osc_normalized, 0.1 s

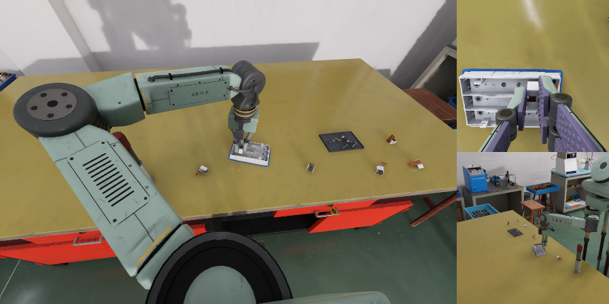R 641 -100 81, 1 0 -100, 34 94 0, 12. Base. Camera 232 -9 553, 63 -7 -77, -11 -99 0

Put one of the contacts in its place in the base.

[0.003, -0.002, -0.018, 0.002, 0.003, -0.008, 1.00, 0.000, 0.000, 0.000]
